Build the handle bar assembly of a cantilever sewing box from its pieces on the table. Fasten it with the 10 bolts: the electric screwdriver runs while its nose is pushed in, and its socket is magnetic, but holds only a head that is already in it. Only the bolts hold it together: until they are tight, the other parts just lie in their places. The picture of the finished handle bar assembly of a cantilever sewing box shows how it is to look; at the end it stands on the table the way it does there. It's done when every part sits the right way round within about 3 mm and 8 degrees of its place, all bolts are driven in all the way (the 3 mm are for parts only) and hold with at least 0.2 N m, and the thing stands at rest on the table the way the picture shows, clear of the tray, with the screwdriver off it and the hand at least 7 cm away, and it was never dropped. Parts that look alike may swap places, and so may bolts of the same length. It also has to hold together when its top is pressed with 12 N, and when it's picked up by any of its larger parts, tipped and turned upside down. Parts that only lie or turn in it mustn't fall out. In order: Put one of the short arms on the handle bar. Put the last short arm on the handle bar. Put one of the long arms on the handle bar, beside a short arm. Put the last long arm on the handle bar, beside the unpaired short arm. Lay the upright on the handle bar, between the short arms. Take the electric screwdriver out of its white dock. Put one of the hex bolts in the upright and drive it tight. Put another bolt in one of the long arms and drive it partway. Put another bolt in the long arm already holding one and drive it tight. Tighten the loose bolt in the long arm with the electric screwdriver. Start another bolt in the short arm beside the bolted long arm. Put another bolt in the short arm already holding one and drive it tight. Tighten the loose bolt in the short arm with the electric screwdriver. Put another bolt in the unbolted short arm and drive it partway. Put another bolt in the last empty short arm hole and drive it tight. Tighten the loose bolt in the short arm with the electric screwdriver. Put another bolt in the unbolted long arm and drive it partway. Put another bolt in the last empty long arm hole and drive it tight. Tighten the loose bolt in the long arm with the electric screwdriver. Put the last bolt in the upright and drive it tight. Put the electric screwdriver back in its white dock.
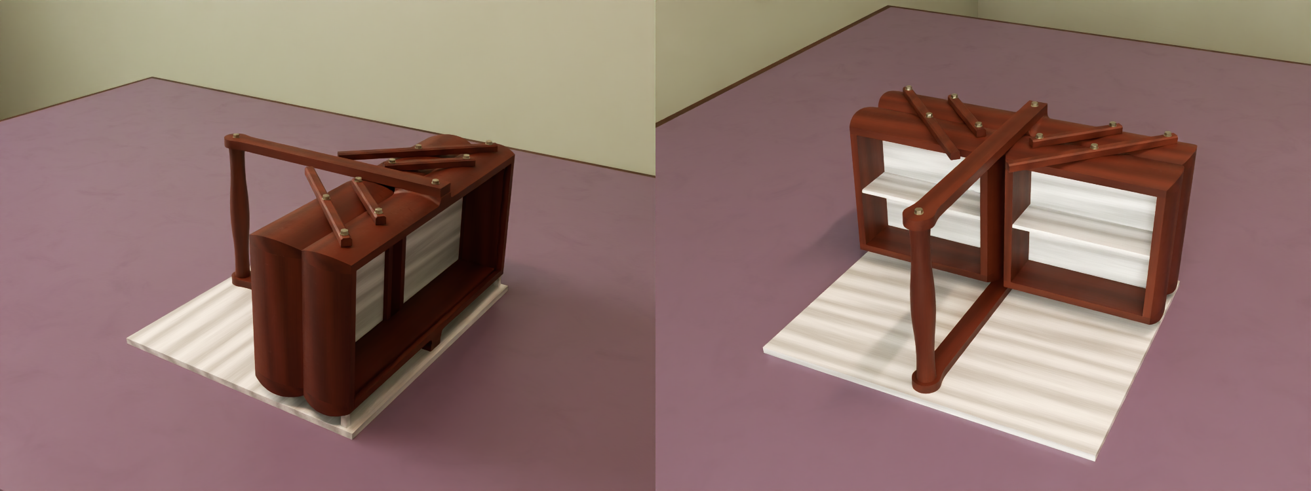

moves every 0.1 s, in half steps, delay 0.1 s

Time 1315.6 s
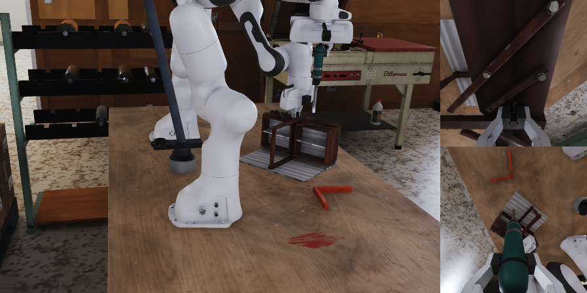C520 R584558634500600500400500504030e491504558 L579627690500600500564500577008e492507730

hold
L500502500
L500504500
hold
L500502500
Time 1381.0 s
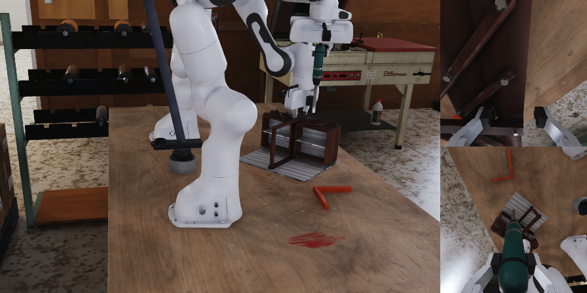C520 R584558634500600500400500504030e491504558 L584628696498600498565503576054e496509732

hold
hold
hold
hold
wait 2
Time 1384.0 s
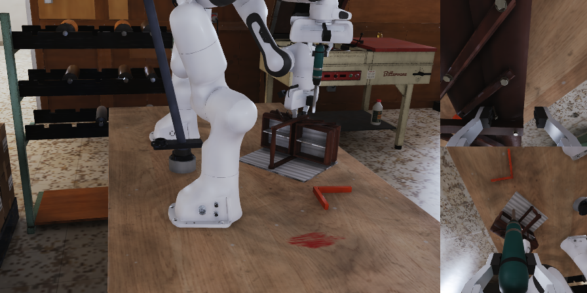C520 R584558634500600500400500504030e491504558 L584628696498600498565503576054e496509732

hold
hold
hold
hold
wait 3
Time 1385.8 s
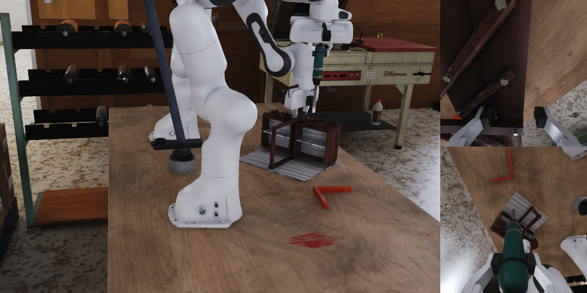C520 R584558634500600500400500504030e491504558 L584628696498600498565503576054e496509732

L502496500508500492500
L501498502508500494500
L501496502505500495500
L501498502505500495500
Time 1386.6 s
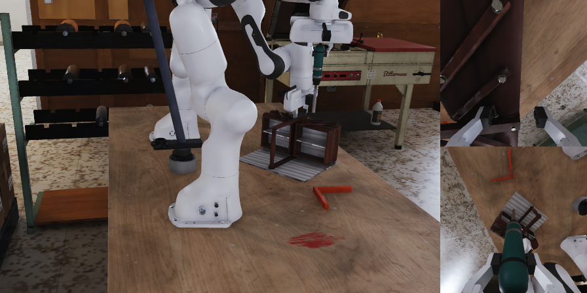C520 R584558634500600500400500504030e491504558 L585627697508599509564488576054e494508731

L500498502505500495500
hold
hold
hold
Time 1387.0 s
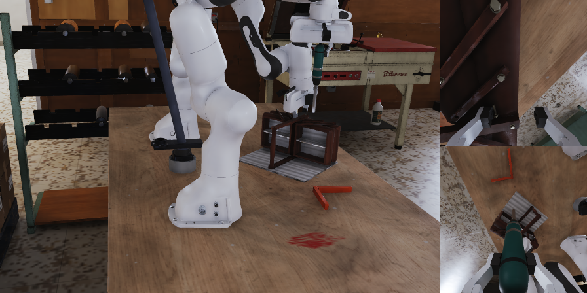C520 R584558634500600500400500504030e491504558 L585627697511599513564483575054e493508730

hold
hold
hold
hold
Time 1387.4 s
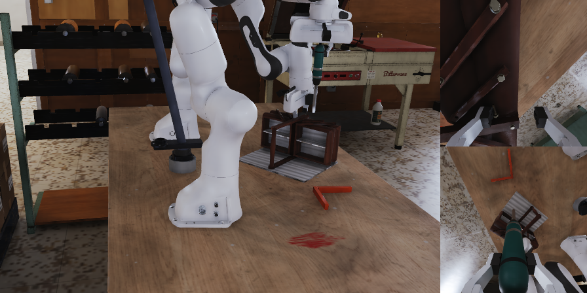C520 R584558634500600500400500504030e491504558 L585627697511599513564483575054e494508730

hold
hold
hold
hold
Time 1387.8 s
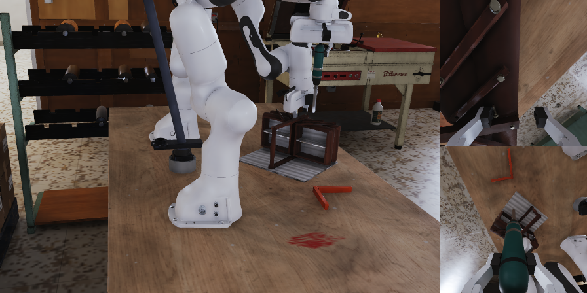C520 R584558634500600500400500504030e491504558 L585627697511599513564484575054e494508730

hold
hold
hold
hold
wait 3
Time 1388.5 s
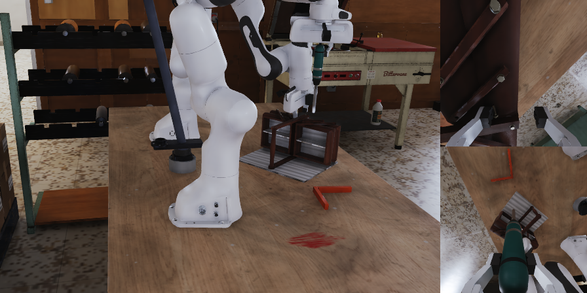C520 R584558634500600500400500504030e491504558 L585627697511599513564484575054e494508730

hold
hold
hold
hold
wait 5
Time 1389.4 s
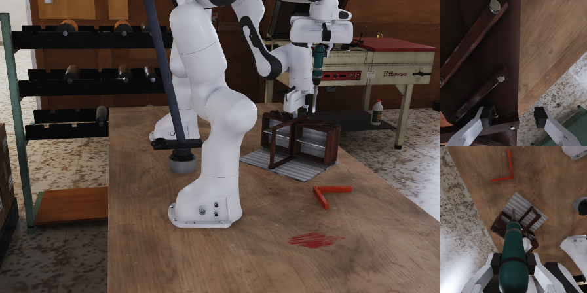C520 R584558634500600500400500504030e491504558 L585627697511599513564484575054e494508730

hold
hold
hold
hold
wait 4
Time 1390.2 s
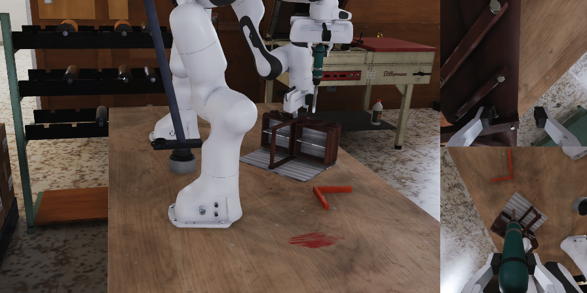C520 R584558634500600500400500504030e491504558 L585627697511599513564484575054e494508730

hold
hold
hold
hold
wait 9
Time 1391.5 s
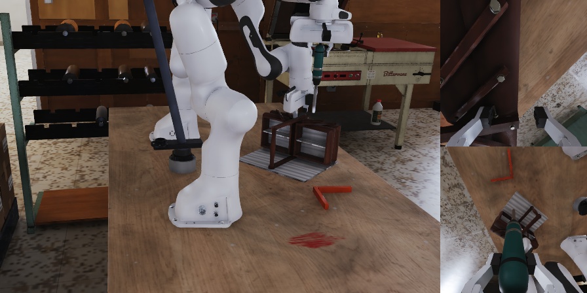C520 R584558634500600500400500504030e491504558 L585627697511599513564484575054e494508730

hold
hold
hold
hold
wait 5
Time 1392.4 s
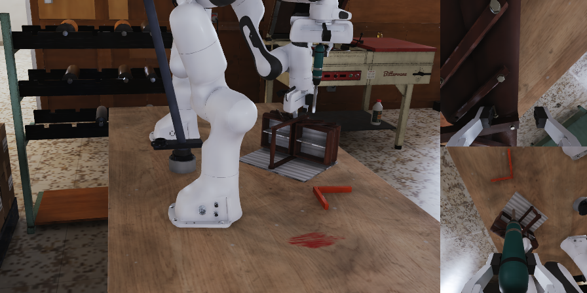C520 R584558634500600500400500504030e491504558 L585627697511599513564484575054e494508730

hold
hold
hold
hold
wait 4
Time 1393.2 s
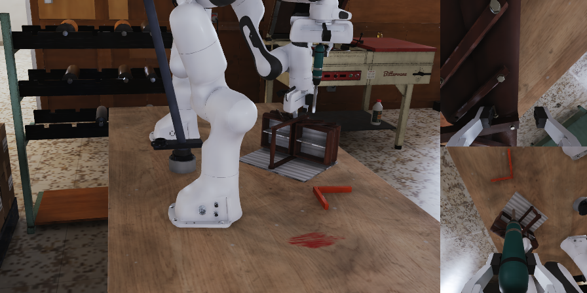C520 R584558634500600500400500504030e491504558 L585627697511599513564484575054e494508730

hold
hold
hold
hold
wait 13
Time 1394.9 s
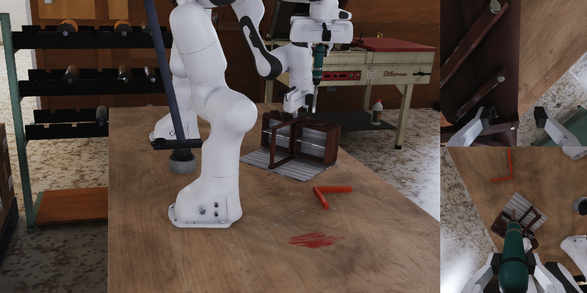C520 R584558634500600500400500504030e491504558 L585627697511599513564484575054e494508730

hold
hold
hold
hold
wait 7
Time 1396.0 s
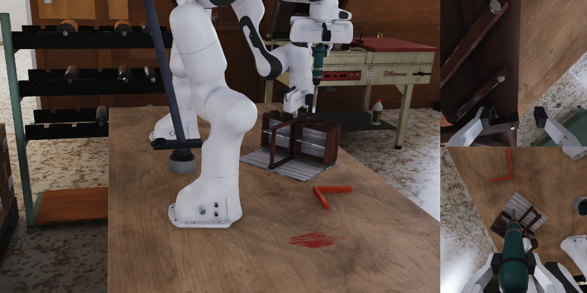C520 R584558634500600500400500504030e491504558 L585627697511599513564484575054e494508730

hold
hold
hold
hold
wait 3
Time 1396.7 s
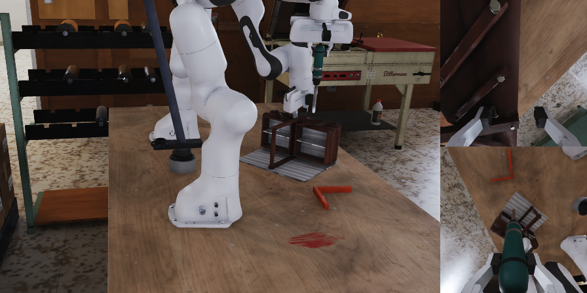C520 R584558634500600500400500504030e491504558 L585627697511599513564484575054e494508730

hold
hold
hold
hold
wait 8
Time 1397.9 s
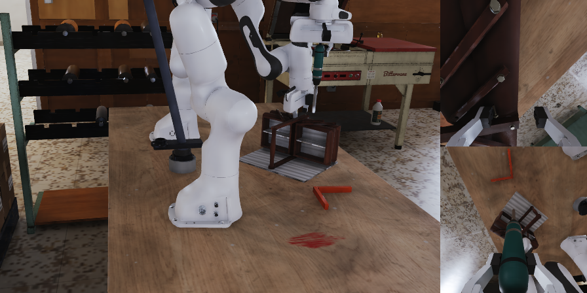C520 R584558634500600500400500504030e491504558 L585627697511599513564484575054e494508730

hold
L499500498
L497500495
hold
L500500500500500500494
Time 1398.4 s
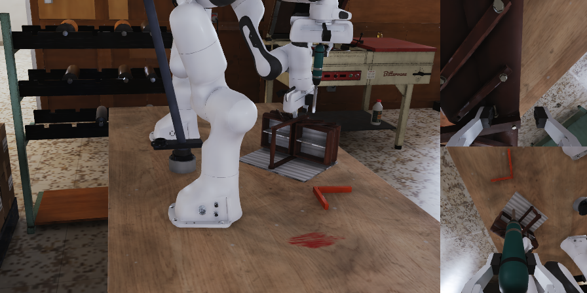C520 R584558634500600500400500504030e491504558 L585627696511599513564484575054e493508730

hold
hold
hold
L499500498
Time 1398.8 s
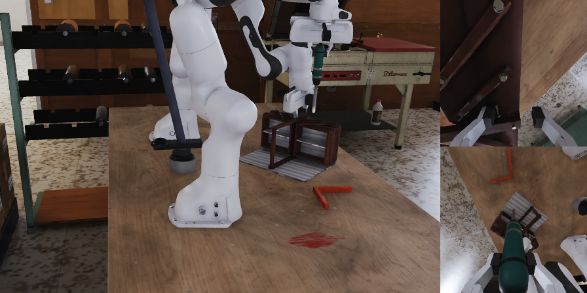C520 R584558634500600500400500504030e491504558 L585627696511599512564484575048e493508730

L497500495500500502500
hold
hold
L500502500498500500494
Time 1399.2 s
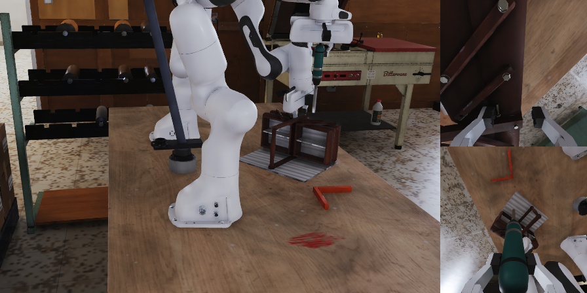C520 R584558634500600500400500504030e491504558 L585627696510599512564484575048e493508730

hold
hold
hold
L499500498
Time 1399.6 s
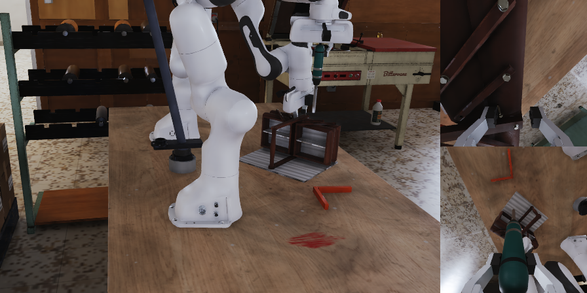C520 R584558634500600500400500504030e491504558 L585627696510599511564485575042e494508730

L497500497502500499500
L495498495
hold
L500500500500500500494
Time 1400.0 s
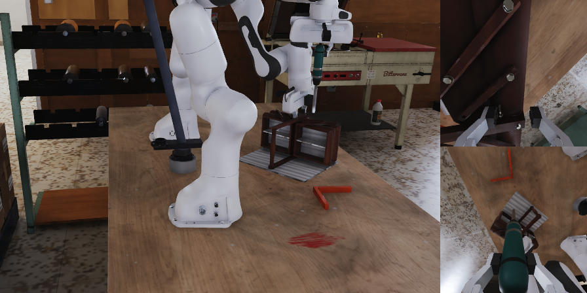C520 R584558634500600500400500504030e491504558 L584627695511599513564483575042e493508730

L500502500
hold
hold
hold
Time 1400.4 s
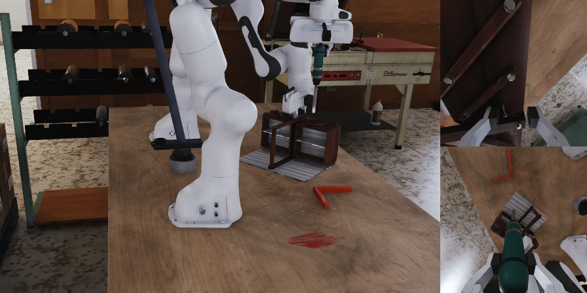C520 R584558634500600500400500504030e491504558 L584627695511599513564484575036e493508730

L499500498500500502500
L497500495
hold
L498502500498500500494
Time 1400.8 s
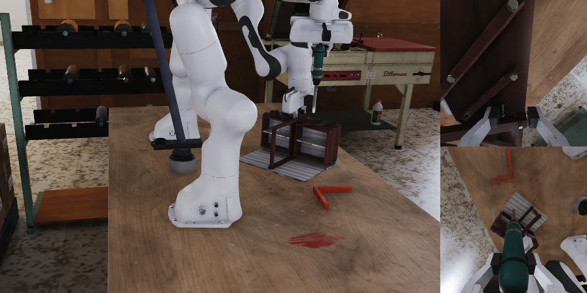C520 R584558634500600500400500504030e491504558 L584627695510599512564484575036e493508730

L500500500
hold
hold
hold
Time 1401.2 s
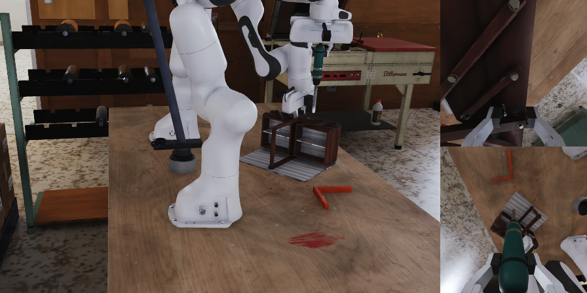C520 R584558634500600500400500504030e491504558 L584627694510599511564485575030e493508730

hold
hold
hold
hold
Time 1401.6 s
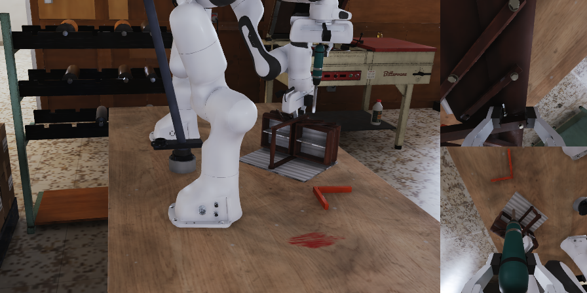C520 R584558634500600500400500504030e491504558 L584627694510599511564485575030e493508730

hold
hold
hold
hold
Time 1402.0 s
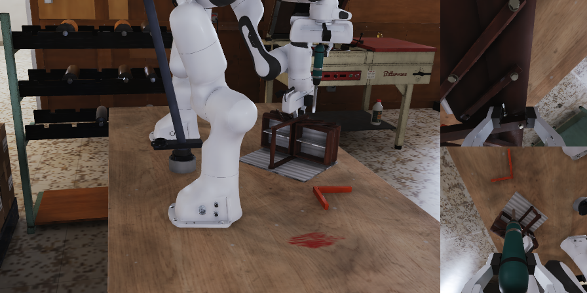C520 R584558634500600500400500504030e491504558 L584627694510599511564485575030e493508730

hold
hold
hold
hold
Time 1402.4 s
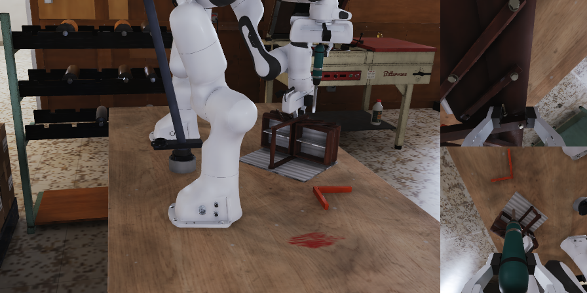C520 R584558634500600500400500504030e491504558 L584627694510599511564485575030e493508730

hold
hold
hold
hold
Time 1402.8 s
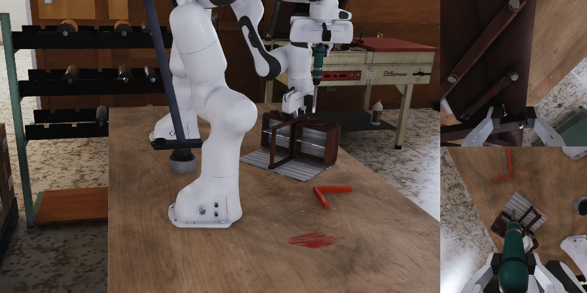C520 R584558634500600500400500504030e491504558 L584627694510599511564485575030e493508730

hold
hold
hold
hold
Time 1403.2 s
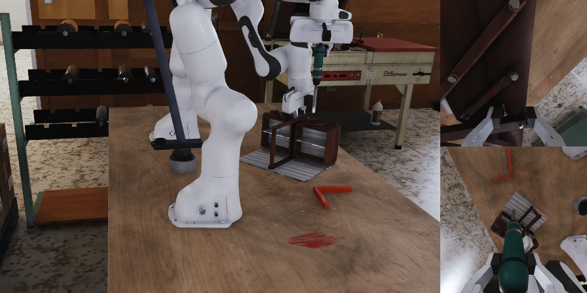C520 R584558634500600500400500504030e491504558 L584627694510599511564485575030e493508730

hold
hold
hold
hold
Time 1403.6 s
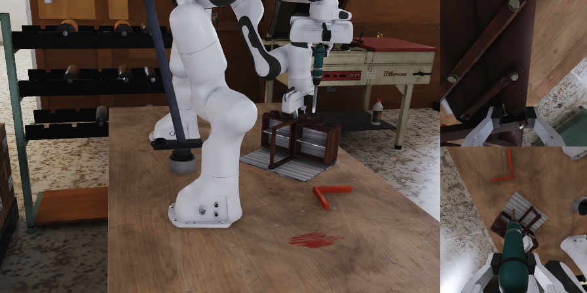C520 R584558634500600500400500504030e491504558 L584627694510599511564485575030e493508730

hold
hold
hold
hold
hold
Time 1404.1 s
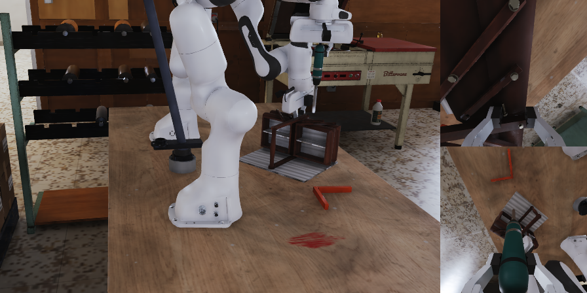C520 R584558634500600500400500504030e491504558 L584627694510599511564485575030e493508730

hold
hold
hold
hold
hold
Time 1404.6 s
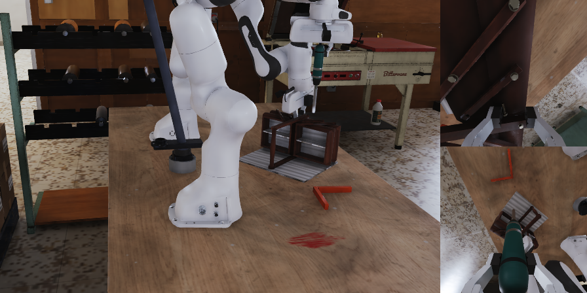C520 R584558634500600500400500504030e491504558 L584627694510599511564485575030e493508730

hold
hold
hold
hold
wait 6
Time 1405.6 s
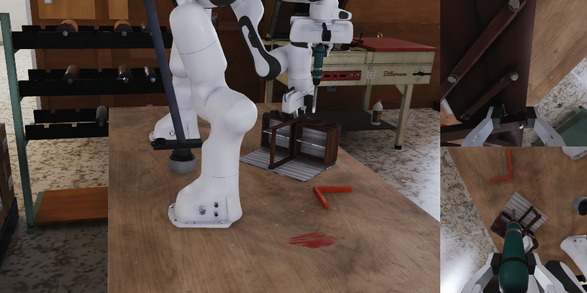C520 R584558634500600500400500504030e491504558 L584627694510599511564485575030e493508730

hold
hold
hold
hold
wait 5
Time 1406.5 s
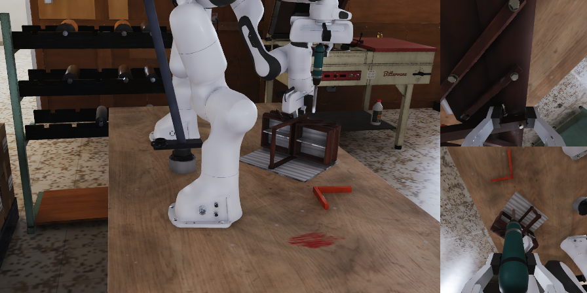C520 R584558634500600500400500504030e491504558 L584627694510599511564485575030e493508730

hold
hold
hold
hold
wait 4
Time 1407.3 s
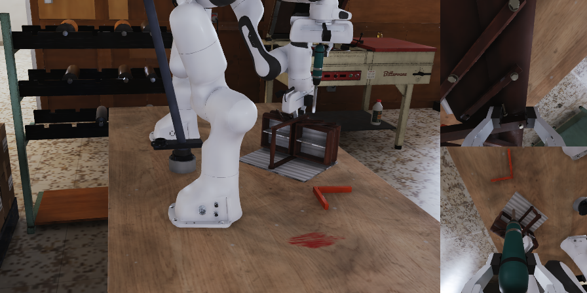C520 R584558634500600500400500504030e491504558 L584627694510599511564485575030e493508730

hold
hold
hold
hold
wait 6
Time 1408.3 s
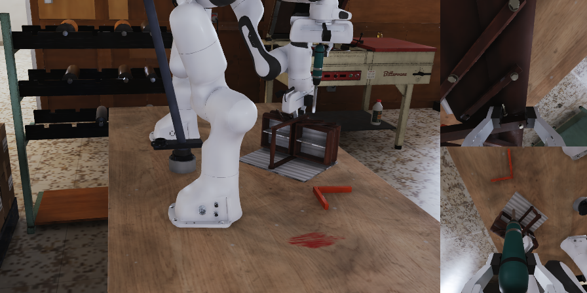C520 R584558634500600500400500504030e491504558 L584627694510599511564485575030e493508730

hold
hold
hold
hold
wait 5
